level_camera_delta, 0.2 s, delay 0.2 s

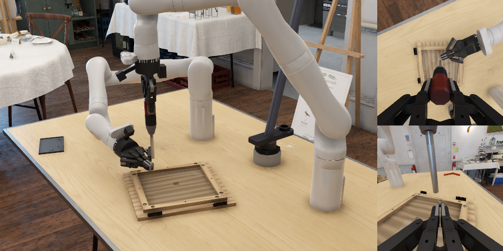R -146 725 1462, 63 13 -76, -77 8 -63, 2. L -128 511 1446, 1 100 -1, -25 1 97, 32. Camera 821, -1 37 93, 100 2 0

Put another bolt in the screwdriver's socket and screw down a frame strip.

R507490502514500483498 L500499500500500500490
